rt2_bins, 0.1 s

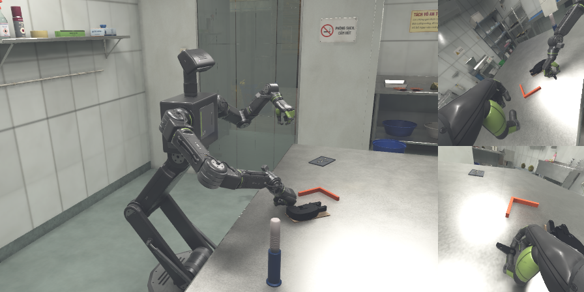R 464 -18 -4, -26 33 -91, 78 63 0, 5, tips 18 33 105, 18 61 107, 7 45 63, -10 43 56, -22 42 51. L 401 298 284, 16 -14 -98, -75 63 -21, 11, tips 18 -28 106, 18 -66 108, 6 -43 74, -10 -40 66, -22 -39 59. Base. Camera 762 -1513 749, -36 89 -30, 93 37 -2

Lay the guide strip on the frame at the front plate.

0 128 128 128 128 128 128 255 128 128 128 128 128 128 128 128 128 128 128 128 128 128 128 128 128 128 128 128 128 226 128 128 128 128 128 128 128 128 128 128 128 128 128 128 128 128 128 128
